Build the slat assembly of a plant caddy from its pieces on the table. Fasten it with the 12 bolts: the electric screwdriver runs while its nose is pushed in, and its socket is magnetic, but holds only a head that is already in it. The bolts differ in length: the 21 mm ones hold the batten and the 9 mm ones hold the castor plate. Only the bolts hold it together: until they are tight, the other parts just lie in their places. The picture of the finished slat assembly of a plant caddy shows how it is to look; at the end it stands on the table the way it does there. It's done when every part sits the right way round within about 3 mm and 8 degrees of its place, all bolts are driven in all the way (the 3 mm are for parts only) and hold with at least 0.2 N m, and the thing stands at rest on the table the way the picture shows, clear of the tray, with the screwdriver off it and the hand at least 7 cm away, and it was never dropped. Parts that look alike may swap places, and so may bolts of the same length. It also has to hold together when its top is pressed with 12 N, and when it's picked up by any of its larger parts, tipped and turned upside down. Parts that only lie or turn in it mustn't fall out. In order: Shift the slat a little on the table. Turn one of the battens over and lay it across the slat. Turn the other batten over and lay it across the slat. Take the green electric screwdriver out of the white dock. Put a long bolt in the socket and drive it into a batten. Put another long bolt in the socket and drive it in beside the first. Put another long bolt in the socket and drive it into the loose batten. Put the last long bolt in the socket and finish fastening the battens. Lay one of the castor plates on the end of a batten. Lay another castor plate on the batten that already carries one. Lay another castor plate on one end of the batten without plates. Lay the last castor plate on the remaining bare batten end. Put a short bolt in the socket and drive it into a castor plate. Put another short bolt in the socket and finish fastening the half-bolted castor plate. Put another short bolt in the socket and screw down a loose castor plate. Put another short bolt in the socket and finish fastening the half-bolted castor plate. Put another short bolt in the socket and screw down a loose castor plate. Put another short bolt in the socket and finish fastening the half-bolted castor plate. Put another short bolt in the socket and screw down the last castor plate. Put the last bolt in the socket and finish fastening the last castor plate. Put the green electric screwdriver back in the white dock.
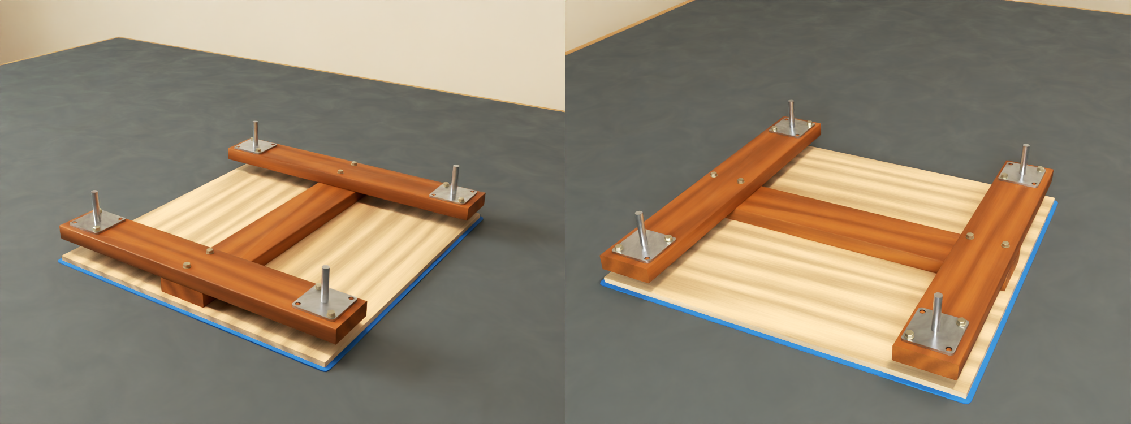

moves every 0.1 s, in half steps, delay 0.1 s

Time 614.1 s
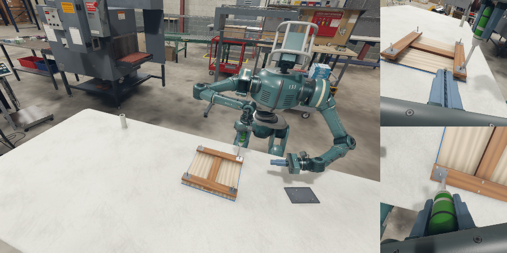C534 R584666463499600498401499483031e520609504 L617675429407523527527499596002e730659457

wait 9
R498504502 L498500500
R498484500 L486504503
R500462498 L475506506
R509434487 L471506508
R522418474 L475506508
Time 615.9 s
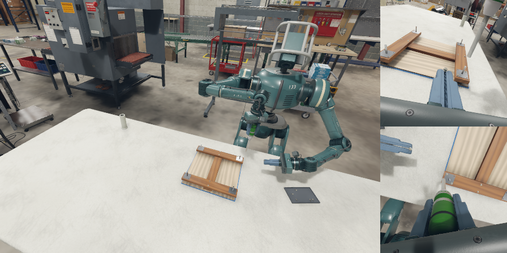C534 R594643450499600499401499483031e530597490 L608677431407523527527499596002e724662456

R556458429 L492502501
R559474425
R549492438
R534502455
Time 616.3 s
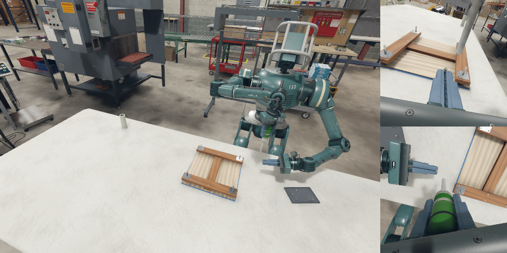C534 R606636434499600499401499483031e545593478 L607678431407523527527499596002e723662456

R518512473 L500500502
R507518489
hold
hold
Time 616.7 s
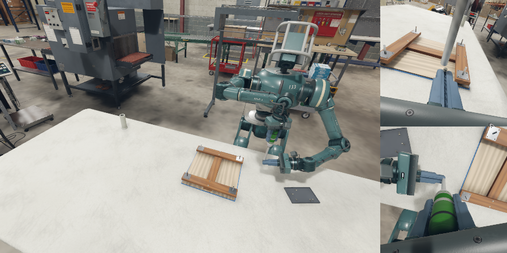C534 R608639431499600499401499483031e548595475 L607678432407523527527499596002e723663456

hold
hold
hold
hold
hold
R500500500
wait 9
R500502504
R499504506e496496504
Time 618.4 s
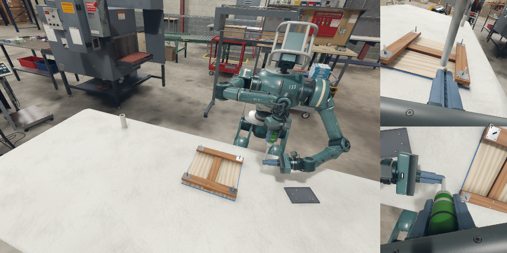C534 R608640431499600499401499483031e548595476 L607678432407523527527499596002e723663456

R497506508
R497506506 L500498500
R500506504
R502506502
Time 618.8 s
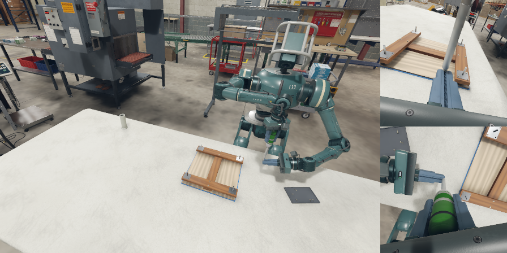C534 R608641432499600499401499483031e547595476 L607678432407524527527499596002e723663456

hold
hold
hold
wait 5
R500502500502510500500
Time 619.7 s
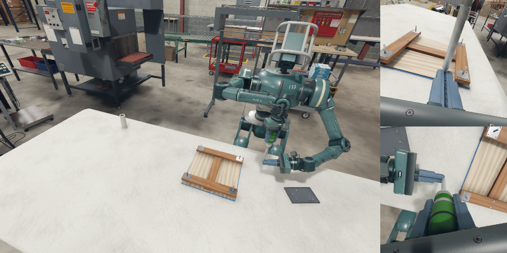C534 R608641432499600498401499483031e547595476 L607678432407524527527499596002e723662455

R500502500502528500500
R500500500500542500500
R500500502500546500500
R500500502500546500500
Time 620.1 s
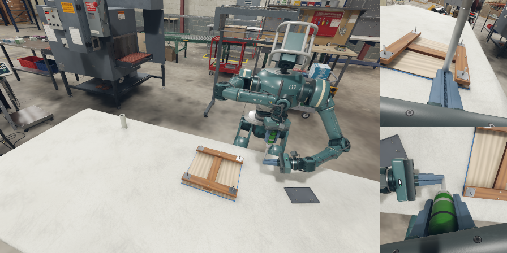C534 R608642432499600499401499511031e547595476 L607677432407523527527499596002e723663455

R500500500500546500500
R500498500500546500500e502490500
R502498500500546500500
R502498500500546500500
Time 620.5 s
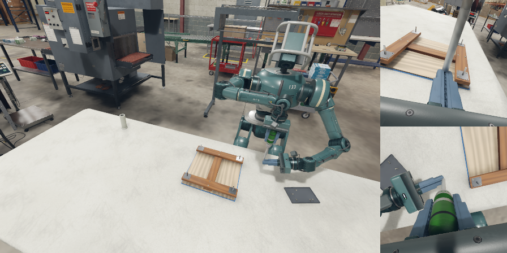C534 R608642432498600499411499545031e547594476 L607677431407523527527499596002e723662456

R500500500502546500500
R500500500500546498500
R500500502500546500500
R500500500500538500500
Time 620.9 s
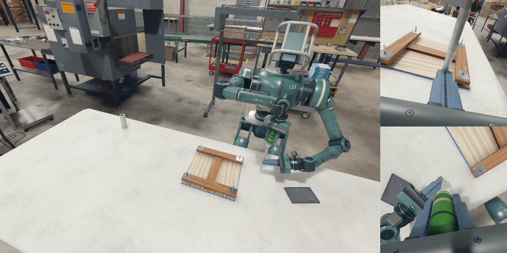C534 R608642432498600500432499573031e547594476 L607678432407524527527499596002e723662456

R500500500
R500500500500504500500
hold
hold
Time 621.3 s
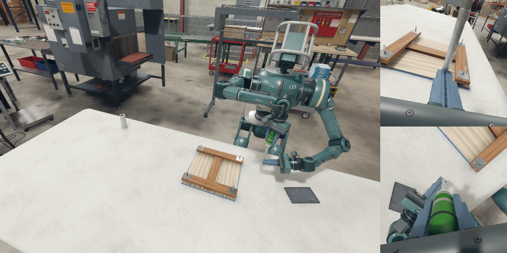C534 R608642432498600500438499579031e547593476 L607678432407524527527499596001e723662456

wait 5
L500500500500500500514
L500500500500500500508
L502500500
R493492493500494500500 L516496495e514492499
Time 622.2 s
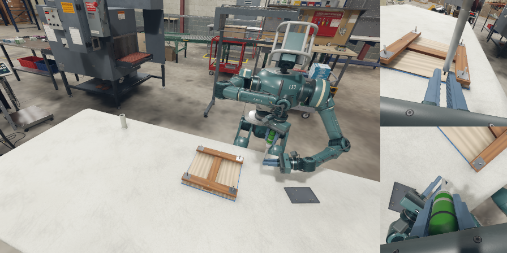C534 R608642432498600500438499579031e547594476 L607678431407524527527499596009e723662456

R481486484500486500500 L535492489
R461490465500472500500e494496505 L539494485511494491500
R440504447500458500500 L536498483526486478500
R427512438500450500500 L528502480537482469500
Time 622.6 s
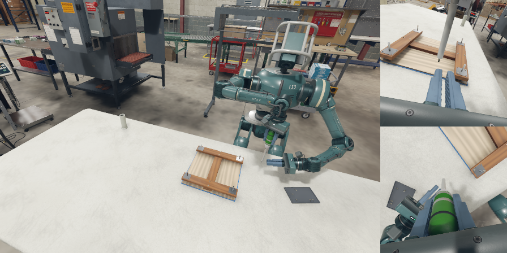C534 R602641426499600500426499567031e546594477 L614676429407527525524492597007e730658454

R425516435500446500500 L522506480541480463500
R427514436500444500500 L520506482543478462500e511450465
R427514436498444502500 L520506482543478462500
R425514433498444502500 L520506482543476464500
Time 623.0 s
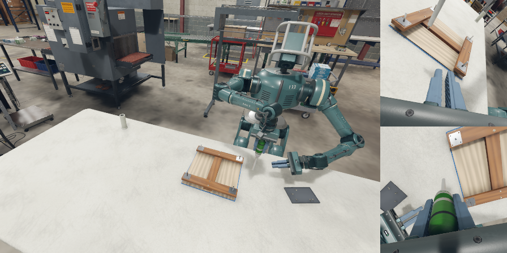C534 R585644412499600500405499532031e547597476 L619678425413545522501458591007e733647447

R425514433498444500500 L520508482541472463500
R433518440500448500500 L520508480537466463500
R444526447498456502500 L520508480535464465500
R463538465498470502500 L522510480535462465500
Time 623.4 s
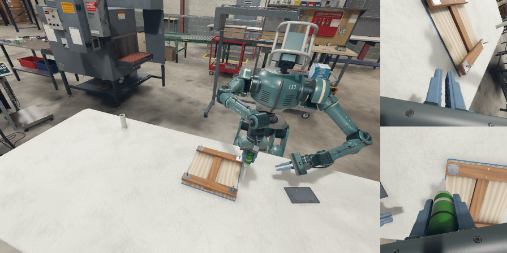C534 R569649398500600500400500492031e555601471 L624679420424562519467438571007e733641443

R483550485 L522512482535460465500
R495544494e504516498 L522510482533460465500
R500530498 L520510482531460465500
R502520500 L522512480527456466500
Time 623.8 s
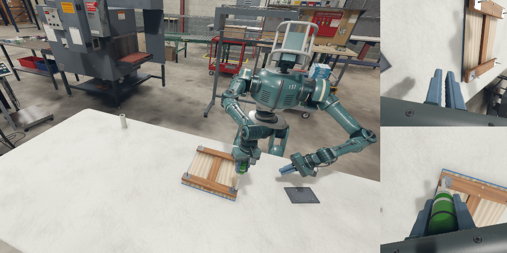C534 R566658395499600499401499484031e557604470 L629682416437576516433437539007e730635439

R502520502 L522514480523452468500
R500510500 L522512478521450470500
L522512480521450470500
L524512482519450469500
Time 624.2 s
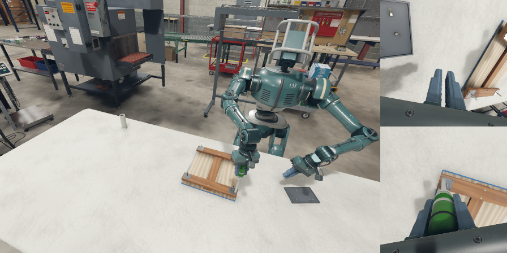C534 R566662395499600499401499484031e557606470 L634685412453588511412453500007e727632436

L522512482519450467500
L522514482515448469500
L522514478508446473500e483492485
Re498498500 L524516478504444474500
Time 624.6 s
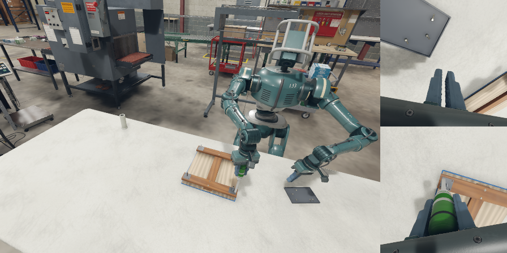C534 R566662395499600499401499484031e557607470 L638688408471596507412476460007e722630433

L524514480502444474500
L522516482502444472500
L521518484502446472500
R500500500 L517516487500456480500
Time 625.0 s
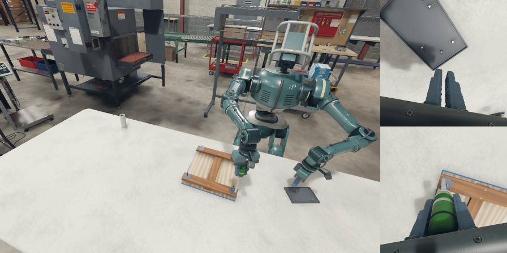C534 R566662395499600499401499484031e557606470 L644691403491600501434494425007e717630431

L511518493499470486500
L506522497501486492500
L504524496500496498500
L502516498
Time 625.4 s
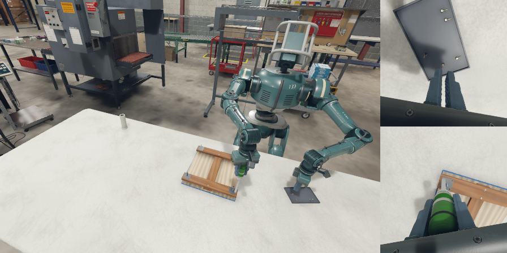C534 R566662395499600499401499484031e557606470 L646696401500600500449500414007e714632431

L500506500
hold
hold
hold
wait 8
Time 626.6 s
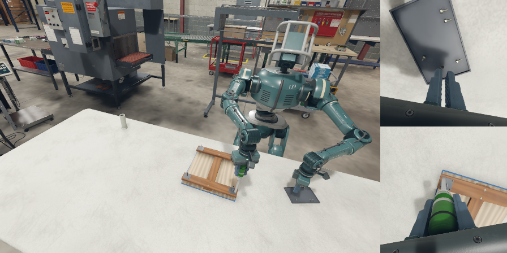C534 R566662395499600499401499484031e557606470 L646697401500600500449500414007e714632431

hold
hold
hold
hold
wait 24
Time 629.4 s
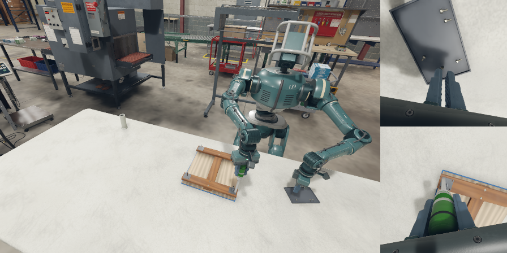C534 R566662395499600499401499484031e557606470 L646697401500600500449500414007e714632431

hold
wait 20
L500504502500500500503
L500516502500498500500
L500526502500496500500
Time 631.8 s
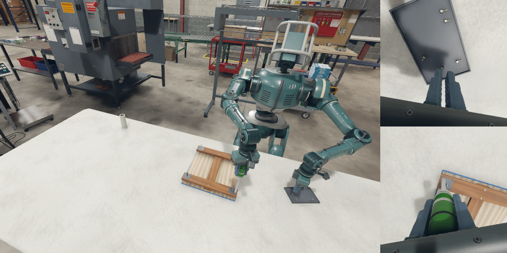C534 R566662395499600499401499484031e557606470 L646698401500600500449500414010e714633431

L500528500500496500500
L500524500500496500500
L502520502
L500514500
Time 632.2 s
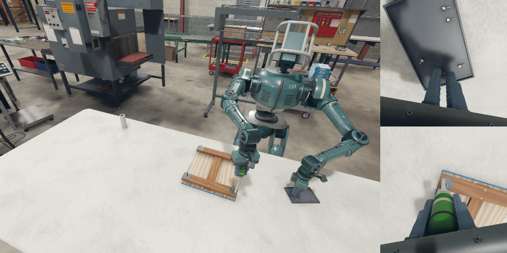C534 R566662395499600499401499484031e557606470 L646704402500600500452500412010e713636432

L500512500
L500510500
hold
hold
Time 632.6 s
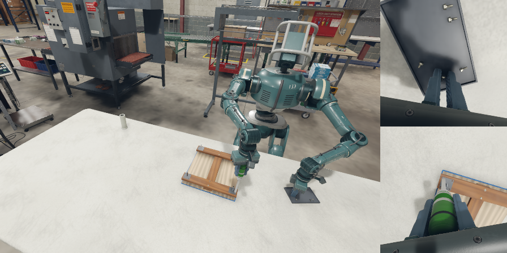C534 R566662395499600499401499484031e557606470 L646706401500600500452500412011e713636432

L500500500500500500490
hold
hold
hold
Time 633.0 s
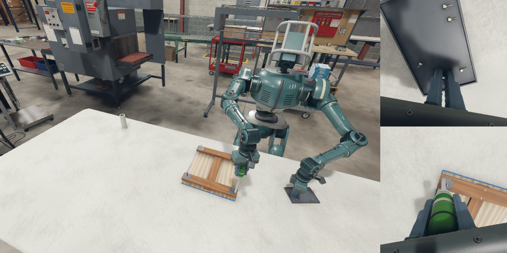C534 R566662395499600499401499484031e557606470 L646706401500600500452500412006e713636432

hold
hold
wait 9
L500494500
L500488500
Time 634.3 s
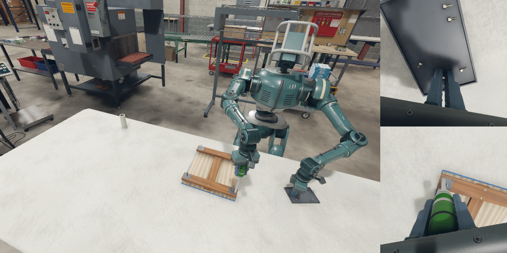C534 R566662395499600499401499484031e557606470 L646706401500600500452500412006e713636432

L506486501
L510490501e512488497
L510498501
L506506501
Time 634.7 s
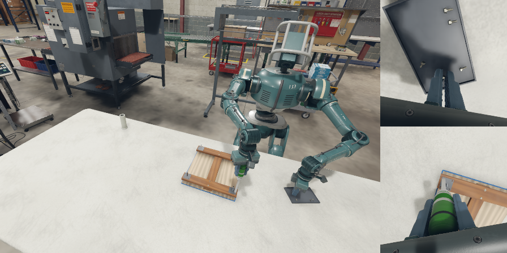C534 R566662395499600499401499484031e557606470 L647704401500600500452500412006e715635432

L502512500
L502512500
L500508500
L500504500500500500514
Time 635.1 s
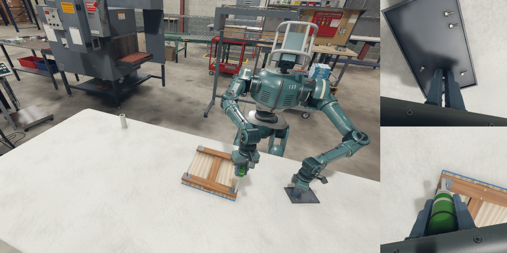C534 R566662395499600499401499484031e557606470 L648706401500600500452500412006e714635432

L500500500500500500504
hold
L500500500
hold
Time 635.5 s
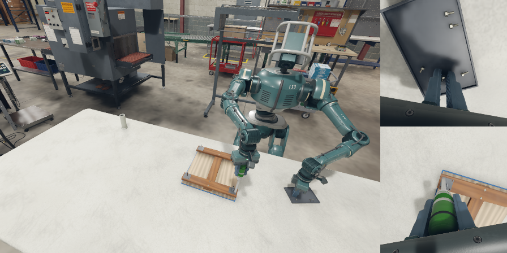C534 R566662395499600499401499484031e557606470 L648706402500600500452500412010e714636432

L500492500
L500482502
L500474500
L500472500500500500503
